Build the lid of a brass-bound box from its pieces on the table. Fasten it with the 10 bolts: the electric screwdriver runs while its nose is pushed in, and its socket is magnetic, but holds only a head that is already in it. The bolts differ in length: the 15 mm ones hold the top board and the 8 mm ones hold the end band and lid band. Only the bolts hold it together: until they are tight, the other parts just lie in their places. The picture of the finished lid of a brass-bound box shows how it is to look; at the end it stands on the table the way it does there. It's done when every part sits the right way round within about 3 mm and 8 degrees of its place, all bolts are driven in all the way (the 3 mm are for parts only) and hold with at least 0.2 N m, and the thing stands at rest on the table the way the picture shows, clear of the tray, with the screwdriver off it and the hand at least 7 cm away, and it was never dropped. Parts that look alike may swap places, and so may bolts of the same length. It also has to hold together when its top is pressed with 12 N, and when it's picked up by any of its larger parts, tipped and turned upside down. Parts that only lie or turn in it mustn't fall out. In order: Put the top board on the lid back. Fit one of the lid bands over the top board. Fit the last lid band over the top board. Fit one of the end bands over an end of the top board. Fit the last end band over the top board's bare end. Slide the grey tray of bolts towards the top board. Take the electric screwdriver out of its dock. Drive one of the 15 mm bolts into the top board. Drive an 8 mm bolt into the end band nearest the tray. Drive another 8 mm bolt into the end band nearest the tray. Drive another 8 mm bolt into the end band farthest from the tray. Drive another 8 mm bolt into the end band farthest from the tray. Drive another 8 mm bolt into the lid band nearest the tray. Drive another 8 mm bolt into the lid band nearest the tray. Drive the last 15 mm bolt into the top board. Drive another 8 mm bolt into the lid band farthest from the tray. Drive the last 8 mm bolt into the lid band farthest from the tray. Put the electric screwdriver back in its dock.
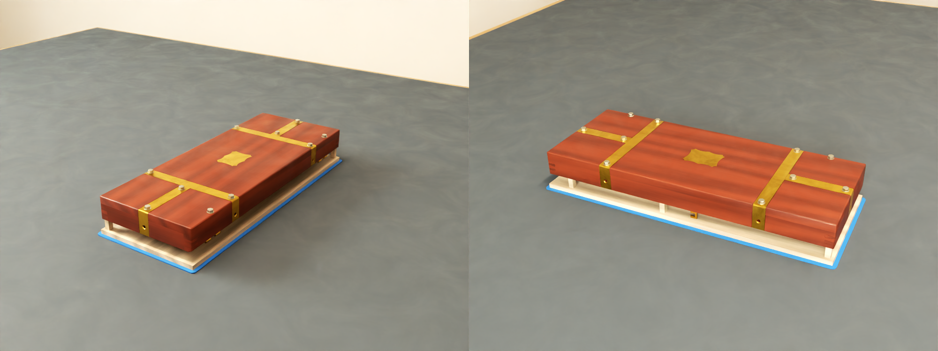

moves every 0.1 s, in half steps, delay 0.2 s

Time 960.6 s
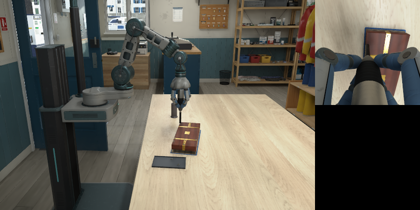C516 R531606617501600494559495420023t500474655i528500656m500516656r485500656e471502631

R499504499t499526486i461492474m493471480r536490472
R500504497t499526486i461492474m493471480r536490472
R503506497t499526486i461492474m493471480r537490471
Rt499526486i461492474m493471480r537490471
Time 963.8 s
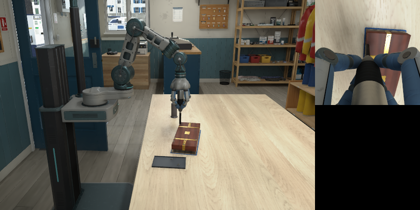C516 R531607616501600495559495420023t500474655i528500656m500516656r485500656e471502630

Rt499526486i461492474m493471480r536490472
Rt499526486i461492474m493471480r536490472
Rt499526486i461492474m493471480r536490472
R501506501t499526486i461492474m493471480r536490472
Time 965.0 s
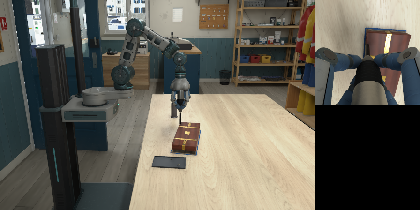C516 R531608616501600495560495420023t500474655i528500656m500516656r486500656e471502630

Rt499526486i461492473m493471480r536490472
R501506501t499526486i461492474m493471480r536490472
Rt499526486i461492474m493471480r536490472
Rt499526486i461492473m493471480r536490472
Rt499526486i461492473m493471480r536490472
Rt499526486i461492473m493471480r536490472
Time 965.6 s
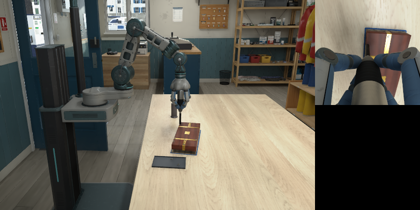C516 R531608616501600495559495420023t500474655i528500656m500516656r485500656e471502630

Rt499526486i461492473m493471480r536490472
Rt499526486i461492473m493471480r536490472
Rt499526486i461492473m493471480r536490472
Rt499526486i461492473m493471480r536490472
R500504500t499526486i461492473m493471480r536490472
R500498500t499526486i461492473m493471480r536490472
R501494499t499526486i460492473m493471480r536490472
Rt499526486i460492473m493471480r536490472
Rt499526486i460492473m493471480r537490471
R501508501t499526486i460492473m493471480r536490472
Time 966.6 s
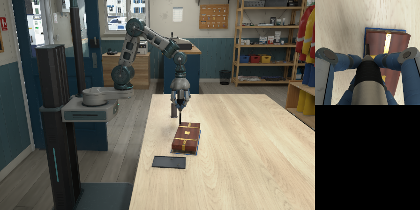C516 R531607616501600495559495420023t500474655i528500656m500516656r485500656e471502630

R503512500t499526486i460492473m493471480r536490472
R503510500t499526486i460492473m493471480r536490472
R500508500t499526486i460492473m494471480r535490473
Rt499526486i460492473m494471480r535490473
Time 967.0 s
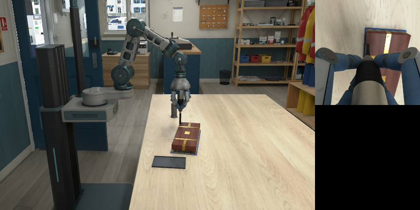C516 R531608616501600495560495420023t500474655i528500656m500516656r485500656e472502630

R500504500t499526486i460492473m494471480r536490472
R500498500t499526486i460492473m494471480r536490472
R501494501t499526486i460492473m494471480r536490472
R501492501t499526486i460492473m494471480r536490472
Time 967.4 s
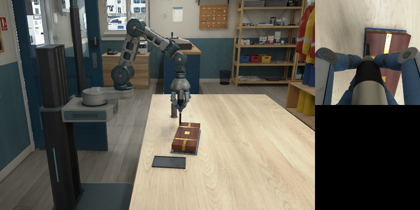C516 R531608616501600495560495420023t500474655i528500656m500516656r485500656e471502630

R501490501t499526486i460492473m494471480r536490472
R500488500t499526486i460492473m494470480r536490472
R500488500t499526486i460492473m494470480r536490472
Rt499526486i460492473m494471480r537490471
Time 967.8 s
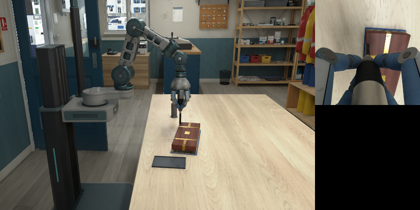C516 R531607616501600495559495420023t500474655i528500656m500516656r485500656e470502630

Rt499526486i460492473m494471480r537490471
Rt499526486i460492473m494470480r536490472
Rt499526486i460492473m494470480r536490472
Rt499526486i460492473m494470480r537490471
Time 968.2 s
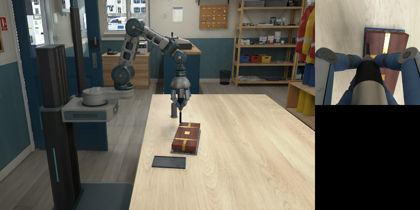C516 R531606616502600495559495420023t500474655i528500656m500516656r485500656e470502630

Rt499526486i460492473m494470480r537490471
Rt499526486i460492473m494470480r537490472
Rt499526486i460492473m494470480r536490472
Rt499526486i460492473m494470480r536490472
Rt499526486i460492473m494470480r537490471
Rt499526486i460492473m494470480r537490471
Rt499526486i460492473m494470480r537490472
Rt499526486i460492473m494470480r536490472
Rt499526486i460492473m494470480r536490472
Rt499526486i460492473m494470480r537490471
Rt499526486i460492473m494470480r537490471
Rt499526486i460492473m494470480r537490472
R500494500t499526486i460492473m494470480r536490472
R500484500t499526486i460492473m494470480r536490472
R499474496500496500500t499526486i460492473m494470480r537490471
R495474477500484500500t499526486i460492473m494470480r537490471
R493480452500470500500t499526486i460492473m494470480r536490472
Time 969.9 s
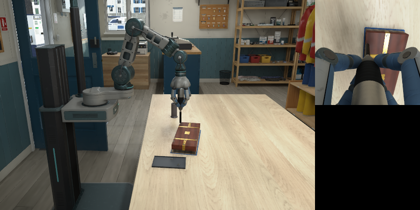C516 R531604616502600495560495420023t500474655i528500656m500516656r485500656e469501630

R487490427500454500500t499526486i460492473m494470480r536490472
R485496413500442500500t499526486i460492473m494470480r537490471
R484500406500438500500t499526486i460492473m494470480r537490471
R484500406500438500500t499526486i460492473m494470480r537490472
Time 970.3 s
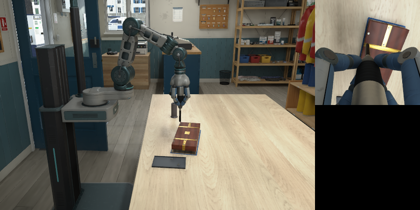C516 R529601605503600495579495438023t500474655i528500656m500516656r485500656e466500623

R485502407499436501500t499526486i460492473m494470480r536490472
R485500407499436501500t499526486i460492473m494470480r536490472
R483502409500438500500t499526486i460492473m494470480r537490471
R481502409500438500500t499526486i460492473m494470480r537490471
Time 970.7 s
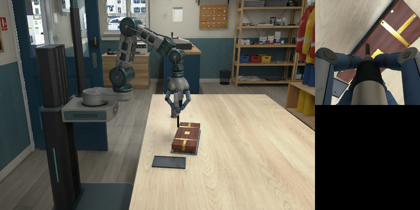C516 R526602585504600497598495480023t500474655i528500656m500516656r485500656e465501611

R482502407500436500500t499526486i460492473m494470480r537490472
R483502409500436500500t499526486i460492473m494470480r536490472
R485502410499436499500t499526486i460492473m494470480r536490472
R482500410499438499500t499526486i460492473m494470480r537490471
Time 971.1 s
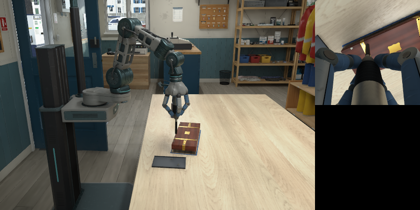C516 R522602566505600500596495526023t500474655i528500656m500516656r485500656e465502598

R481500412500438500500t499526486i460492473m494470480r537490471
R479502413500438500500t499526486i460492473m494470480r537490471
R483512423499446499500t499526486i460492473m494470480r536490472
R489520442499460499500t499526486i460492473m494470480r536490472
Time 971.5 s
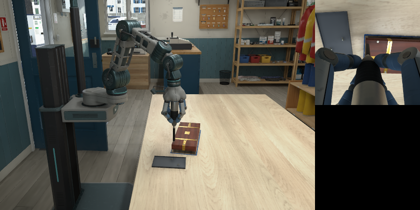C516 R518603547505600502574495567023t500474655i528500656m500516656r485500656e465505584

R495528469500478500500t499526486i460492473m494470480r537490471
R499528490t499526486i460492473m494470480r537490471
R499516501t499526486i460492473m494470480r537490471
Rt499526486i460492473m494470480r536490472
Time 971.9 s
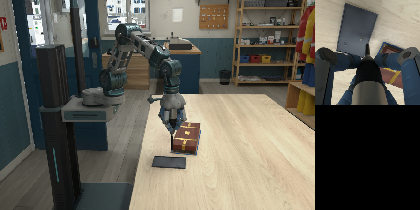C516 R516608536504600504555494583023t500474655i528500656m500516656r485500656e467509576

Rt499526486i460492473m494470480r536490472
R501498501t499526486i460492473m494470480r537490471
R501498501t499526486i460492473m494470480r537490471
Rt499526486i460492473m494470480r537490471
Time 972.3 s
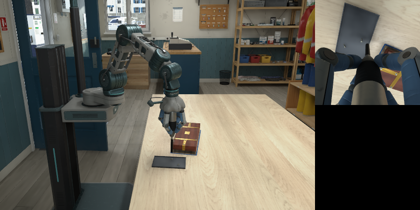C516 R516610536505600503556495583023t500474655i528500656m500516656r485500656e467509576

Rt499526486i460492473m494470480r536490472
Rt499526486i460492473m494470480r536490472
Rt499526486i460492473m494470480r537490471
Rt499526486i460492473m494470480r537490471
Rt499526487i460492473m494470480r537490472
Rt499526486i460492473m494470480r536490472
Rt499526486i460492473m494470480r537490472
Rt499526485i460492473m494470480r537490471
Rt499526486i460492473m494470480r537490472
Rt499526486i460492473m494470480r537490472
Rt499526486i460492473m494470480r537490472
Rt499526486i460492473m494470480r537490472
Rt499526486i460492473m494470480r537490472
Rt499526486i460492473m494470480r537490472
Rt499526486i460492473m494470480r537490472
Rt499526486i460492473m494470480r537490472
Rt499526486i460492473m494470480r537490472
Rt499526486i460492473m494470480r537490472
Rt499526486i460492473m494470480r537490472
Rt499526486i460492473m494470480r537490472
Rt499526486i460492473m494470480r536490472
Rt499526486i460492473m494470480r536490472
R500498500500498500500t499526486i460492473m494470480r537490472
R500508492500490500500t499526486i460492473m494470480r537490471
R501520483500482500500t499526486i460492473m494470480r537490472
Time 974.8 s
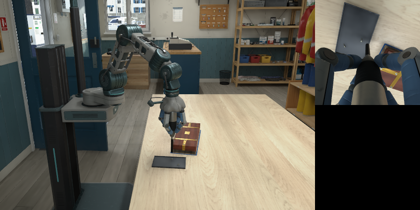C516 R516610537505600503555495583023t500474655i528500656m500516656r486500656e467509576

R501526480500480500500t499526486i460492473m494470480r536490472
R501524483500482500500t499526486i460492473m494470480r536490472
R499518490499488499500t499526486i460492473m494470480r537490472
R499512496499496499500t499526486i460492473m494470480r537490471
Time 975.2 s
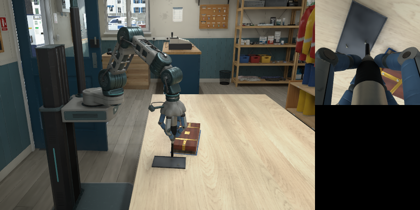C516 R517615533504600504544495590023t500474655i528500656m500516656r485500656e469512572

R500504500500512500500t499526486i460492473m494470480r537490472
R501502499500528500500t499527486i460492473m494470480r536490472
R504502499499534501500t499526486i460492473m494470480r536490472
R506502497499536501500t499526486i460492472m494470480r537490471
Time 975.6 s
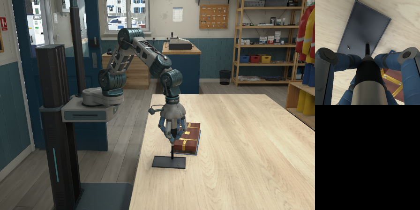C516 R517617532505600504550494586023t500474655i528500656m500516656r486500656e469513571

R507502499500538500500t499526486i460492472m494470480r537490471
R504502499500538500500t499526486i460492473m494470480r537490472
R504502499500536500500t499526486i460492473m494470480r536490472
R506502500500536500500t499526486i460492473m494470480r536490472
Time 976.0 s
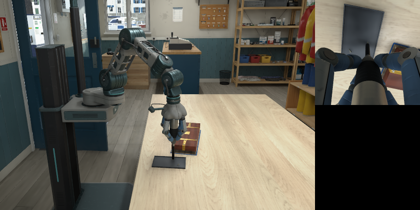C516 R518617532505600502571495570023t500474655i528500656m500516656r486500656e471513573

R506502497500538500500t499526486i460492473m494470480r537490472
R506502497499538499500t499526486i460492472m494470480r537490471
R504502499499536499500t499526486i460492473m494470480r537490472
R504502499501536499500t499526486i460492473m494470480r536490472
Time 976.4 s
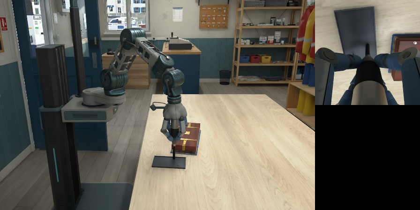C516 R519617531505600500588496548023t500474655i528500656m500516656r486500656e472513574

R504502499501536499500t499526486i460492473m494470480r536490472
R504502499500536500500t499526486i460492473m494470480r537490472
R503502500500536500500t499526486i460492473m494470480r537490472
R504502502500536500500t499526486i459492473m494470480r537490472
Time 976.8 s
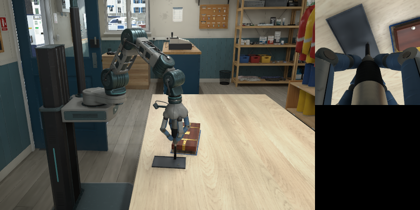C516 R520617531505600499597495523023t500474655i528500656m500516656r486500656e473513575

R503502500500536500500t499526486i459492473m494470480r536490472
R503502500500538500500t499526486i459492472m494470480r536490472
R504502499500538500500t499526486i459492473m494470480r536490472
R504502499500536500500t499526486i460492473m494470480r537490472
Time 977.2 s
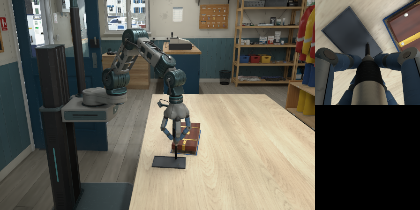C516 R521617531505600498600495496023t500474655i528500656m500516656r486500656e474514576

R504502499500536500500t499526486i459492472m494470480r537490471
R503502500499536499500t499526486i459492473m494470480r536490472
R503502500499536499500t499526486i459492472m494470480r536490472
R504502502500536500500t499526486i459492472m494470480r536490472
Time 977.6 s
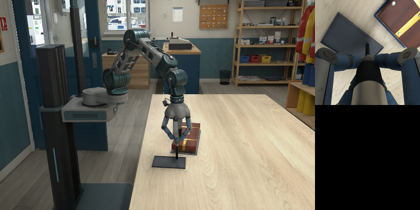C516 R521617531504600496595495470023t500474655i528500656m500516656r486500656e475514577

R504502502500538500500t499526486i459492472m494470480r537490471
R504502502500538500500t499526486i459492472m494470480r536490472
R503502500500536500500t499526486i459492472m494470480r536490472
R503504500500536500500t499526486i459492472m494470480r536490472
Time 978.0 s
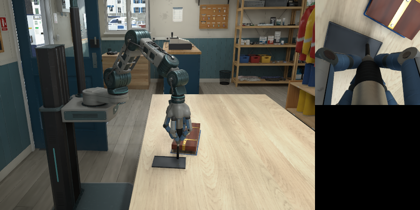C516 R522617531502600495583495445023t500474655i528500656m500516656r486500656e477515578

R503502500500536500500t499526486i459492472m494470480r537490472
R504502502500536500500t499526486i459492472m494470480r536490472
R504502502500536497500t499526486i459492472m494470480r536490472
R504502502499538499500t499526486i459492472m494470480r536490472
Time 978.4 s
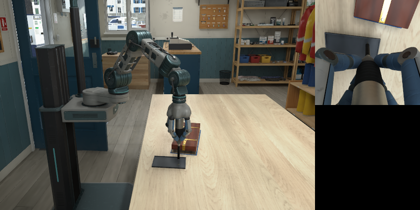C516 R523617531501600495566496425023t500474655i528500656m500516656r486500656e478516578

R504502502500538500500t499526486i459492472m494470480r536490472
R506502503500536500500t499526486i459492472m495470480r536490472
R504502502500536500500t499526486i459492472m495470480r536490472
R503502503500536500500t499526486i459492472m495470480r536490472
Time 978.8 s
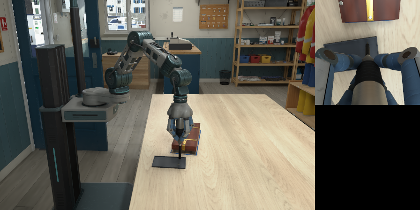C516 R524617531500600495543495410023t500474655i528500656m500516656r486500656e479516579

R504502504500536500500t499526486i459492472m495470480r536490472
R504502502500536500500t499526486i459492472m495470480r536490472
R504502502500536500500t499526486i459492472m495470480r536490472
R504502502501538499500t499526486i459492472m495470480r536490472
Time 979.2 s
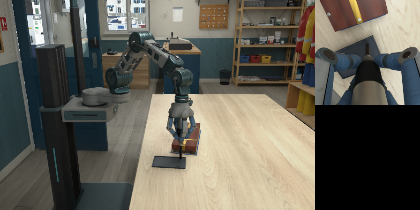C516 R524617531498600495518495402023t500474655i528500656m500516656r486500656e481517580

R504502502499538499500t499526486i459492472m495470480r536490472
R504502502499536499500t499526486i459492472m495470480r536490472
R507502504500528500500t499526486i459492472m495470480r536490472
R510502507500520500500t499526486i459492472m495470480r536490472
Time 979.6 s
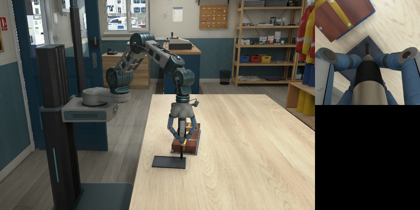C516 R525617532497600495491495401023t500474655i528500656m500516656r486500656e482518580

R507502510500512500500t499526486i459492472m495470480r536490472
R500502511t499526486i459492472m495470480r536490472
R495502510t499527485i459492472m495470480r536490472
R494500508t499527485i459492472m495470480r536490472
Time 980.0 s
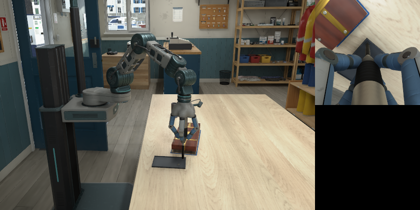C516 R526617533497600495481495402023t500474655i528500656m500516656r486500656e483519582

R496500507t499526486i459492472m495470480r536490472
Rt499526486i459492472m495470480r536490472
R499498501t499527485i459492472m495470480r536490472
R500496500t499527485i459492472m495470480r536490472
